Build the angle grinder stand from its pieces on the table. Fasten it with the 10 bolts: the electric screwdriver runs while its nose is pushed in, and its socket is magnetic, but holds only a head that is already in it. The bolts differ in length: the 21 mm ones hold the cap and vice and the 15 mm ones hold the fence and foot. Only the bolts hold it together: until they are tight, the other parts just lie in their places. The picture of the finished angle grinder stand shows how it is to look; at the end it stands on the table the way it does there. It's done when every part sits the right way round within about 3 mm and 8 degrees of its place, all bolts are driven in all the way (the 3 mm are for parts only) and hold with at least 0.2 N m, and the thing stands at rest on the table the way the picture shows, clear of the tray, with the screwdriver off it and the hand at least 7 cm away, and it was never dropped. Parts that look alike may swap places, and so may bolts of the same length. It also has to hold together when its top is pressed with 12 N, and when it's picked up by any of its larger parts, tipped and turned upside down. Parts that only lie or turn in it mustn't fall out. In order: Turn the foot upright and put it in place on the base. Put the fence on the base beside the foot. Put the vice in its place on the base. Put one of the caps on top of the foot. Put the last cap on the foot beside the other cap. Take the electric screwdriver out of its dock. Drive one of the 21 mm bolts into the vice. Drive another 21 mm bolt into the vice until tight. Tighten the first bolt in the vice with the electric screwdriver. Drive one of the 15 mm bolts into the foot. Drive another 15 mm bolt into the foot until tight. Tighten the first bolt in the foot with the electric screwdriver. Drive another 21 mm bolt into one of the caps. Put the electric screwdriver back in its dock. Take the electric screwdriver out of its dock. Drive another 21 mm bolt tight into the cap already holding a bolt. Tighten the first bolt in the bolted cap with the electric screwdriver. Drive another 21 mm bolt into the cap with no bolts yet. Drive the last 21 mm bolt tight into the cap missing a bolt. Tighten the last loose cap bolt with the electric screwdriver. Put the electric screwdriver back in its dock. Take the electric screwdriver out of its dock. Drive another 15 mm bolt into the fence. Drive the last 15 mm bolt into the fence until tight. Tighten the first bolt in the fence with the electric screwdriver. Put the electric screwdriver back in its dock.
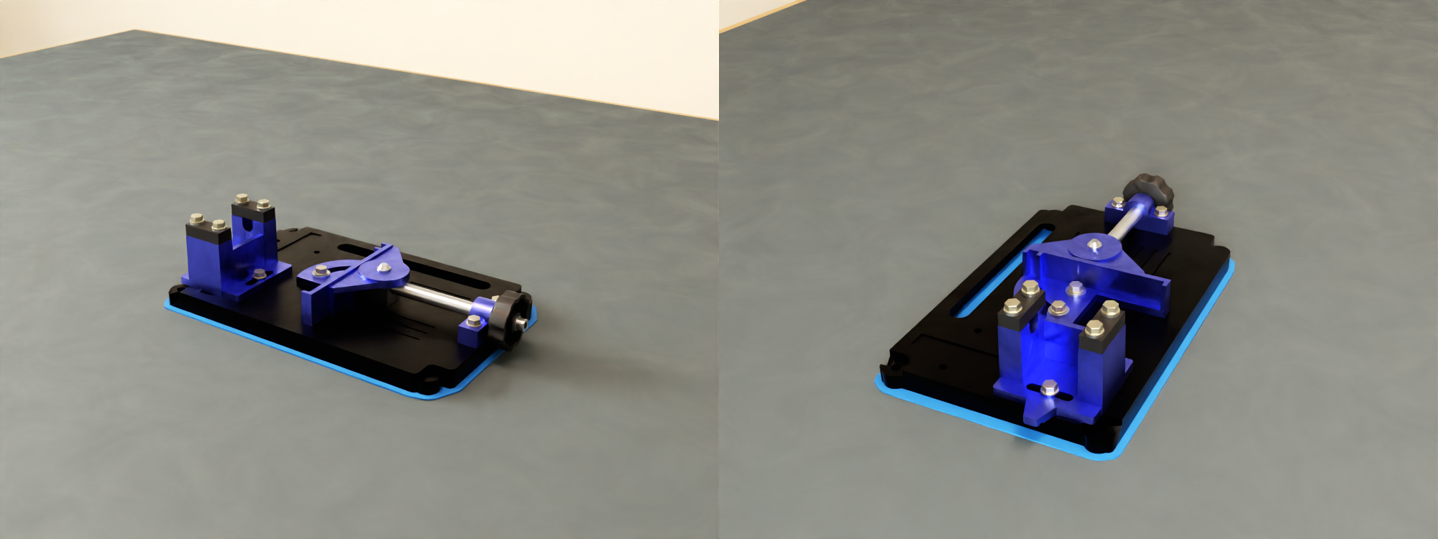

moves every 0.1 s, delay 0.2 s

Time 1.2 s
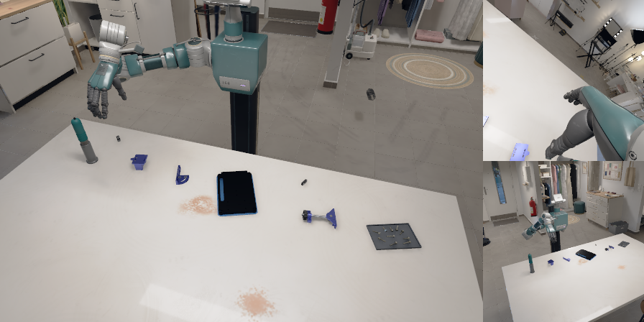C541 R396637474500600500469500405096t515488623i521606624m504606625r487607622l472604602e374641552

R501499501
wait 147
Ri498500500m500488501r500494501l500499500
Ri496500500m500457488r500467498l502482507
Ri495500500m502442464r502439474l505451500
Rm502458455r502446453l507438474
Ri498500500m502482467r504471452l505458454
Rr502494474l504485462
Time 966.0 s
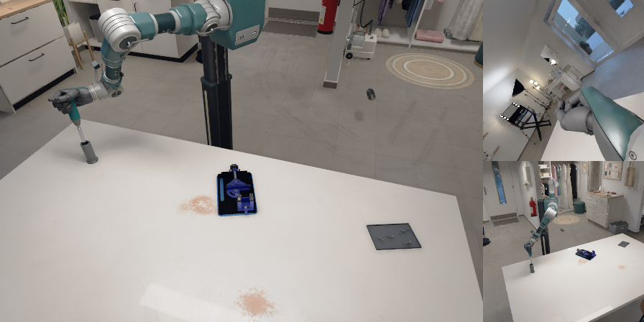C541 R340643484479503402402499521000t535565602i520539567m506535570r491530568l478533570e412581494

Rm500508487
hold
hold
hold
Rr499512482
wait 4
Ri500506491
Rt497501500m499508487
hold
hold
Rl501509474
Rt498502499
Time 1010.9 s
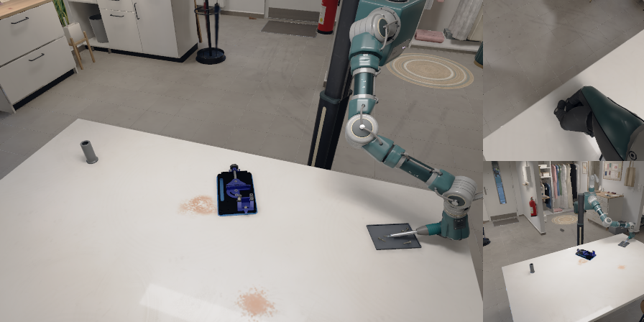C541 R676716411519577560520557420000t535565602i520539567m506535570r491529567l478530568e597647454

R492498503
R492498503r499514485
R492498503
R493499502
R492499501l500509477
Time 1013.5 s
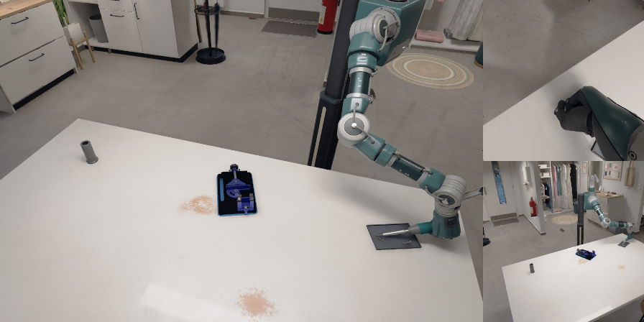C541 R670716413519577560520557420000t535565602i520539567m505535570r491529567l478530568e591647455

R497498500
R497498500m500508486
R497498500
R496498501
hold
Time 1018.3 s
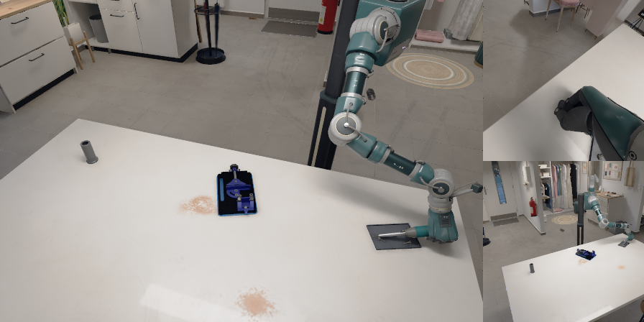C541 R667719401524595520500521402000t535565601i520539567m506535570r491529567l478529568e585649459

R498499492480507502500t499501500
R498498492480508502500
R498498492480508501500
R497497493479507501500
R497497493479507502500
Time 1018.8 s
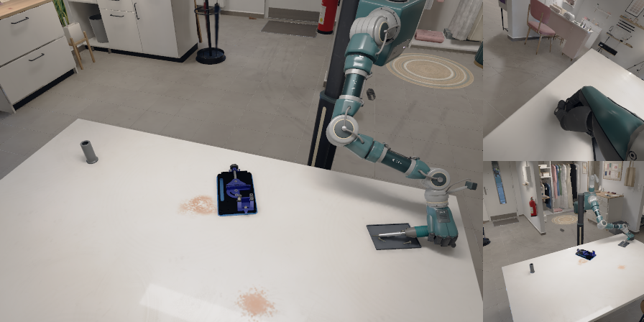C541 R666719395521597485488488402000t535565602i520539567m506535570r491529567l478529567e587655465

R497497493480507502500
R497496493480507501500
R497496495486505501500
R498496500496501500500t499502499
R498495502503499499500
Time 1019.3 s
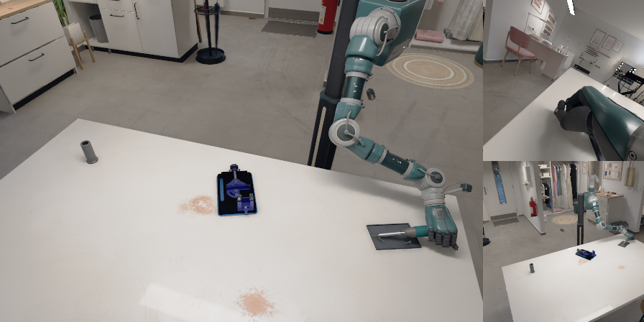C541 R665717390515588454479458412000t535565602i520539567m506535570r491529567l479529567e592661471

R499495504506498498500
R501495504505498499500
R505495504
R506493505501499500500
R505490507t499502498
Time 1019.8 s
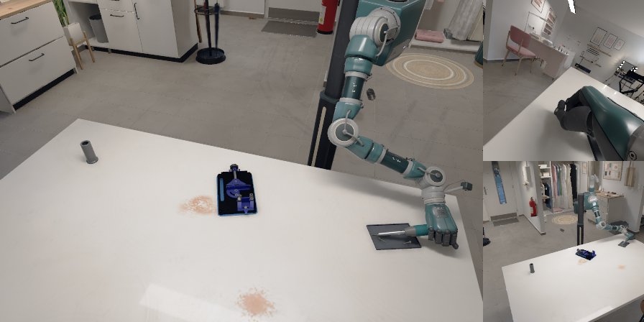C541 R665716391517590460480463409000t535565602i520539567m506535570r491529567l479529567e590660470

R502490508e496497497
R502493509
R502496508m499508486
R501497506
R500498504501500501500
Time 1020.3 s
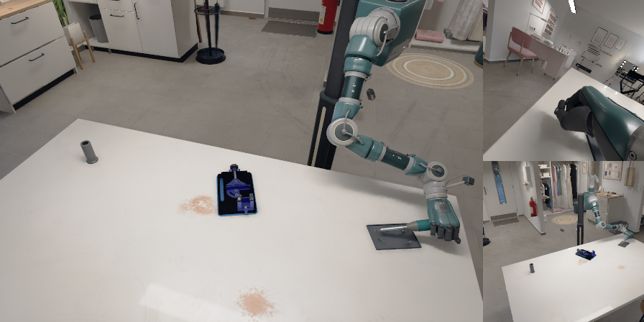C541 R667713394518590460480464409000t535566601i520539567m505535570r491529567l479529567e589660470

hold
hold
Rt499501500
hold
hold
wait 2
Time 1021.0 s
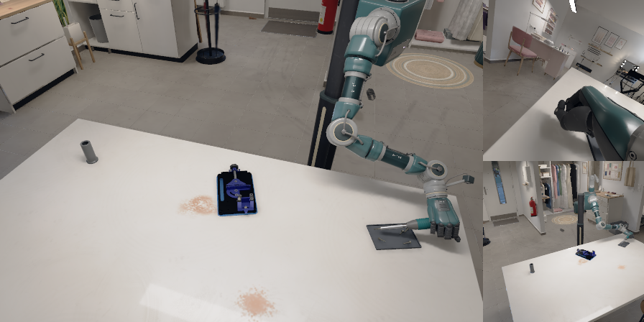C541 R667713395518590461480464409000t535565602i520539567m505535570r491529567l479529567e589660470

hold
hold
hold
hold
hold
hold
Rt499501499
hold
Rm500508486
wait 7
Rr499514485
hold
hold
hold
hold
Rr498514485
Rt500502499
hold
hold
hold
Ri500505490
hold
Rt499501499
hold
hold
hold
hold
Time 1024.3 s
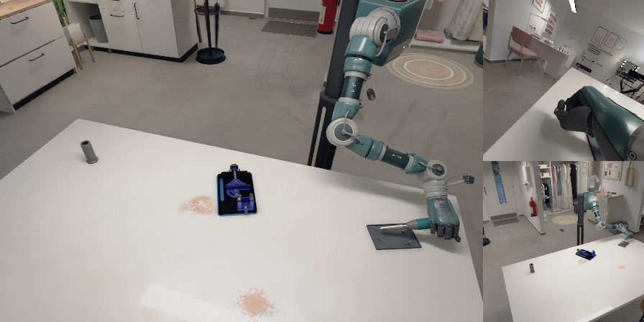C541 R667713395518590461480464409000t535565601i520539567m505535570r491529567l479529567e589660470

hold
hold
hold
Rm499508487
hold
Rt498501499
hold
hold
Rt499501500r498514485
hold
Rl501510477
Rl500510477
Rl501510477
Rt499502499l500510477
hold
hold
hold
Rm500508486
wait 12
Rm499508486
hold
hold
hold
Rr498514486
Rt499502498
hold
hold
hold
hold
hold
Rt499501500
hold
hold
Rr498514485
hold
hold
R500497502
R500492502
R500485501
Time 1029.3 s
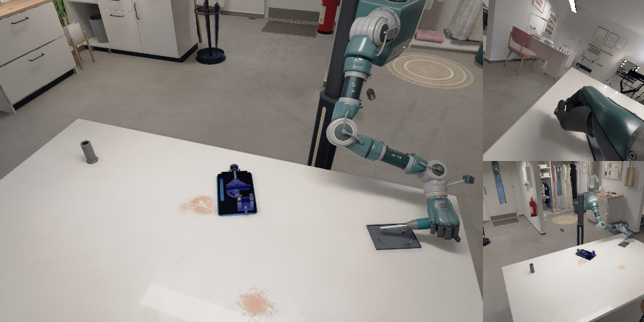C541 R667713395518590461480464409000t535565602i520539567m505535570r491529567l479529567e589660470

R504477501499498500500m500508486
R509470501498495500500
R512460503497491499500e489487489
R511452505496489498500
R505447509495487498500
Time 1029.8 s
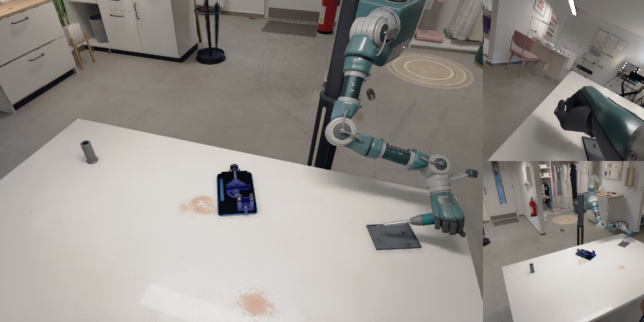C541 R669703395520589460484463409000t535565602i520539567m506535570r491529567l479529567e586657467

R499447513495485499500e468473488
R489449517496485499500
R480453519497485499500e452455490
R470458520498486499500
R464462517499488500500
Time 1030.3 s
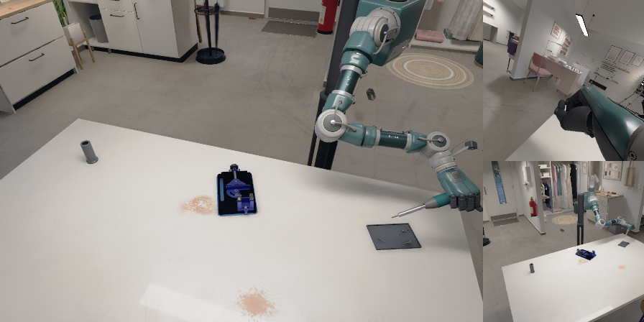C541 R669678401533585459504455411000t535565602i520539567m506535570r491529567l479529567e568642462

R464469514501492500500e457425494
R467474511502494500500
R470478510502496500500
R472480510502496500500e501392484
R472482509503497499500e513395489
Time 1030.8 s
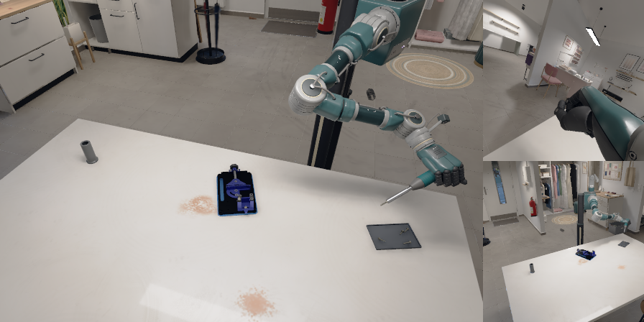C541 R654663407541584464517454413000t535565602i520539567m506535570r491529567l479529567e551614460

R470482507503498499500
R461480506504500498500t500502499
R453475506505500497500e494438533
R447475506506502495500e478458547
R446477507507503494500e468478556
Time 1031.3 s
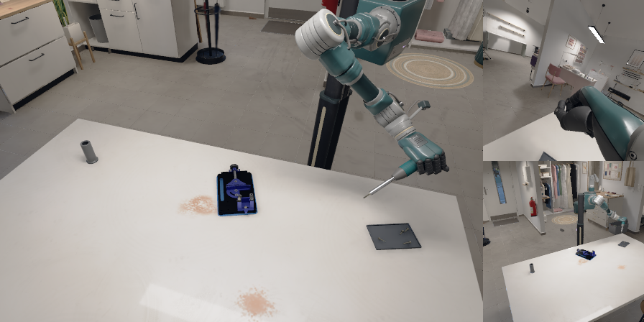C541 R637653412546584471519459411000t535565602i520539567m506535570r491529567l479529567e552562462

R453481506506503494500r499514485e465495555
R463485504505502495500e465512552
R470487503504502495500t499501498e468521548
R470487502504502495500m499508486
R466486503504503494500i499506490
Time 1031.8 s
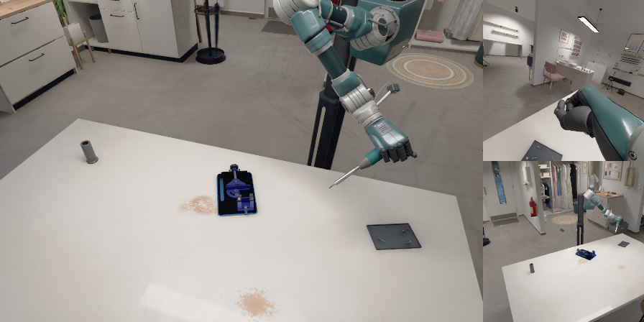C541 R614644414555581478511467406000t535566602i520539567m506535570r492529567l479529567e535561489

R462486503505503493500
R456486504505503491500t499501500r498514486
R450486505505504489500e486551557
R447488506505504488500e494542549
R447489507505503487500t499501500e499526536
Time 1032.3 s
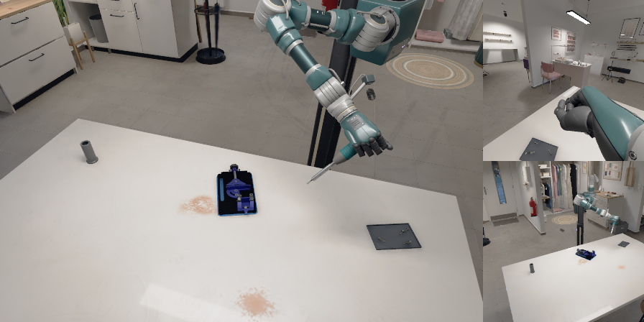C541 R595638416565573481501474404000t535566601i520539567m505535569r491529567l479529567e524581517

R448491508505503487500e501514525
R447493509504503486500e502504518
R447498510504503486500e501500509
R446500509503503486500l499510478e501495500
R448503509503502487500i500505490e500493494
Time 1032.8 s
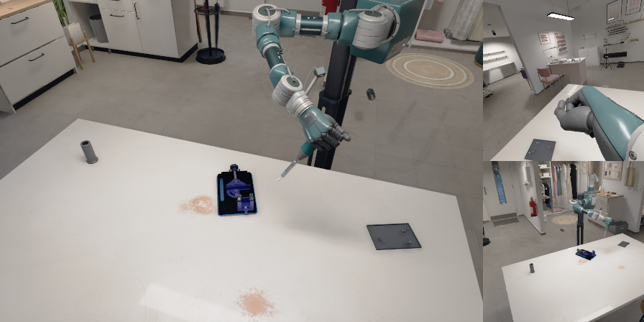C541 R568633420581556482489483402000t535565602i520539567m505535569r491529567l479529566e525589532

R450506511503502487500e499492488
R451510514503502486500m500508487l500510478e498498484
R450513516502502486500
R451517516501501487500
R453519516501501488500e497531482
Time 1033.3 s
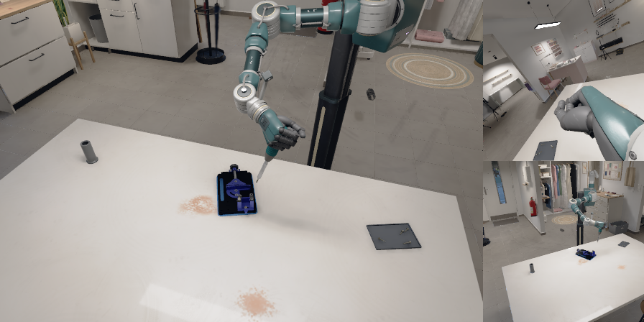C541 R541635426592533480482492402000t535565602i520539567m505535569r491529567l479528566e525588528

R460521514501500490500e497533481
R469520511501500491500e498533481
R479516508501500493500e498527483
R487514507501500496500l500510478
R494512505
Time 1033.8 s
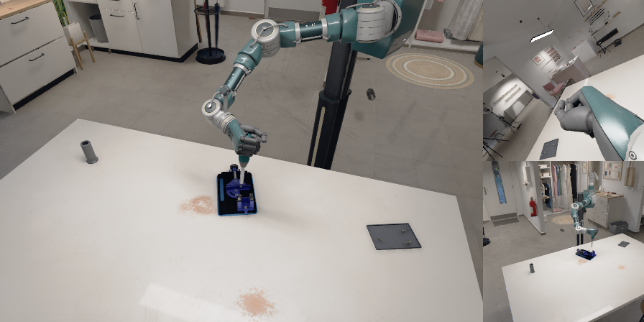C541 R520645433597514479479497402000t535565602i520539567m506535569r491529567l479528566e525603521

R499511502500500500500i501505491
R502509500r498514487e501515493
hold
hold
hold
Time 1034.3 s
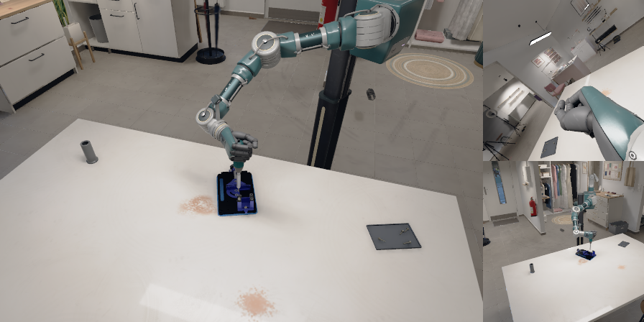C541 R517651434597511479479498402000t535565602i521539566m506535569r491529567l479528566e525609519

hold
Ri500505491l501510478
Rm499508487
hold
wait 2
Rl500510478
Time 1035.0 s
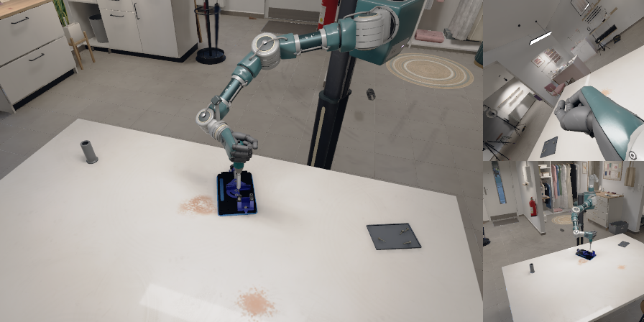C541 R517651434597511479479498402000t535565602i520539566m505535569r491529567l479529566e525609519

Ri499506491
hold
hold
Rm500508487
hold
hold
Ri500505491
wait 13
Rl499510478
hold
hold
hold
Rl500510478
Ri501505491
hold
hold
hold
Ri500505491
hold
hold
hold
hold
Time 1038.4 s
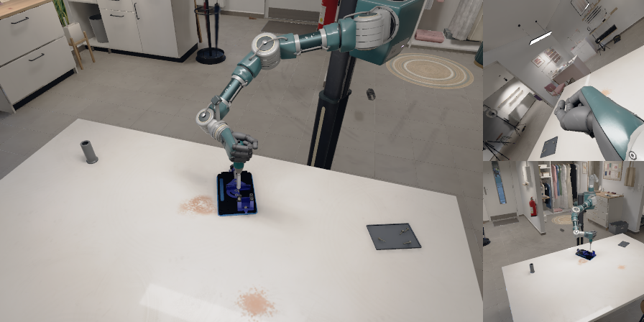C541 R517651434597511479479498402000t535565602i520540567m505535569r491529567l479529566e525609519

hold
hold
Ri499505491l501510478
hold
hold
hold
Rl500510478
hold
Rm499508487
hold
hold
hold
Rr498514486
hold
hold
Ri500505490m500508487
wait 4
R502498500
R502498499499500501500t499502500
R503498499
R503499498
R503499498
R503499498
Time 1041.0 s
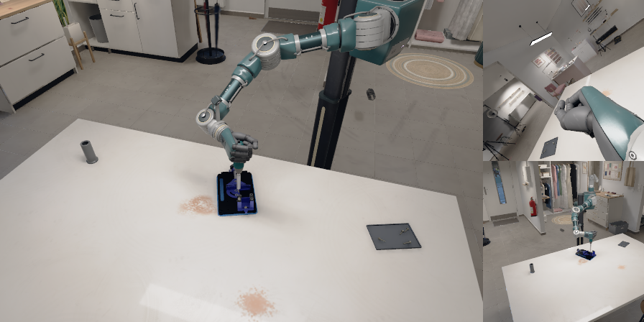C541 R517651434597511479479497402000t535565603i520539566m505535569r491529567l479528566e525609519

R503500499t499502498
R502501499
R502502500
R502502500
hold
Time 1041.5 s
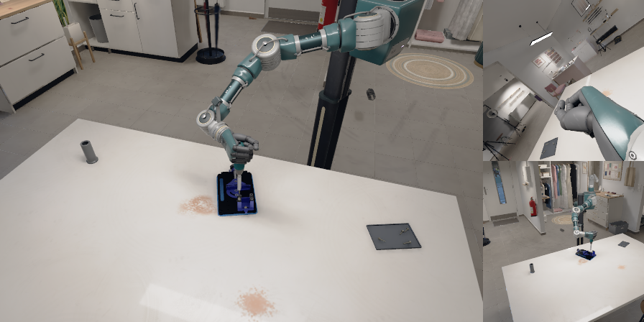C541 R517652433597511479479497402000t535566602i520539566m505535569r491529567l479528566e526610518

R502500500l499510478
hold
R502500500
R502500500t499501498
Rl500510478
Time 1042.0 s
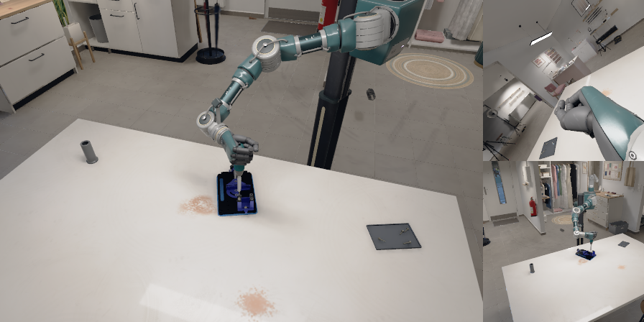C541 R517653433597511479479497402000t535566602i520539566m505535569r491529567l479528566e526611518

R503500500
R503501501
Rt499501500
R502498500
hold
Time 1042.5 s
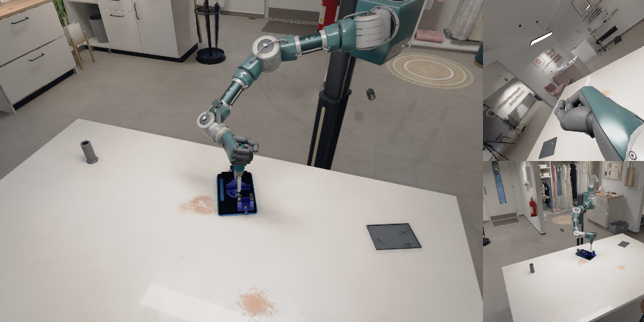C541 R517653433597512479479497402000t535566601i520539566m506535569r491529567l479528566e526611518

hold
hold
hold
R502499501t499501500
hold
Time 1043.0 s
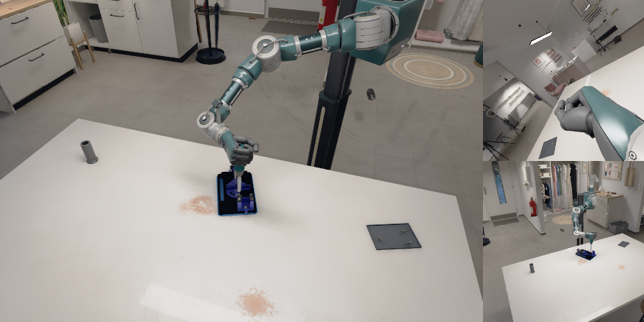C541 R517653433597511479479497402000t535565601i520539566m506535569r491529567l479528566e526611518

Rl500510478
hold
hold
hold
Rl501511478
R502499500501500500500
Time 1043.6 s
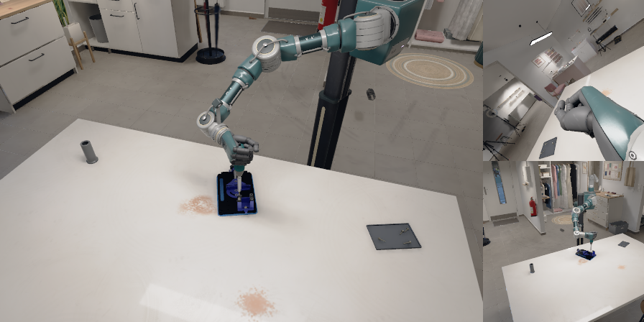C541 R517653433597511479479497402000t535565602i520539566m506535569r491529567l479528566e526611518

R502500500r498514487
R501501500
Rt499502499l500510478
R502498500
hold
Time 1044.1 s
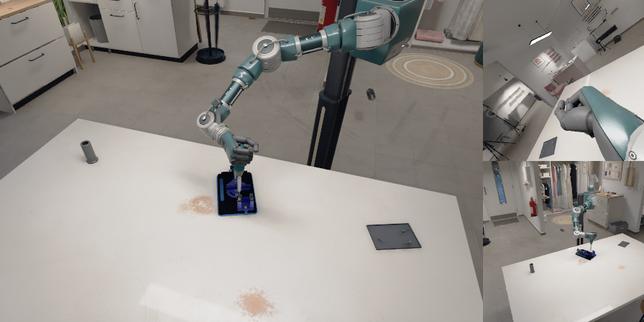C541 R517653433597511479479497402000t535565602i520539566m506535569r491529567l479529566e526611517

hold
hold
Rl500510478
hold
R502499501t499501498
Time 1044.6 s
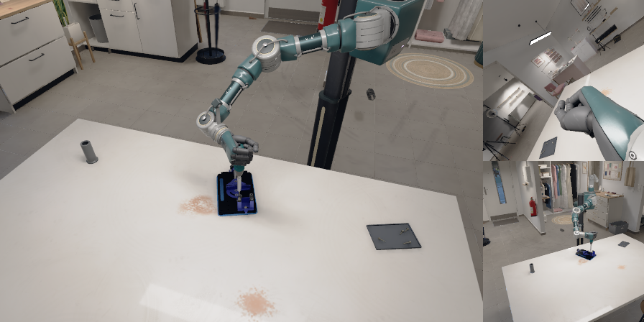C541 R517653433597511479479498402000t535565602i520539566m506535569r491529567l479528566e526611518

hold
Rm499508487
R502499500500500501500
Rt499501500
Ri500505491
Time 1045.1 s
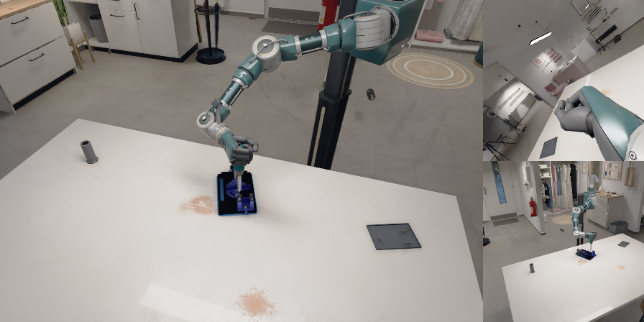C541 R517653433597511479479498402000t534565601i520539566m505535569r491529567l479528566e526611518

hold
hold
hold
hold
Rm500508487
Rl499510478
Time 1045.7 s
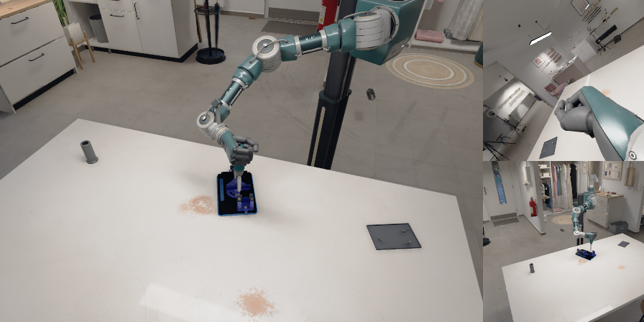C541 R517653433597511479479497402000t534565601i520539566m505535569r491529567l479528566e526611518

hold
hold
Rl500510478
Rt500502500
hold
Rr498514486
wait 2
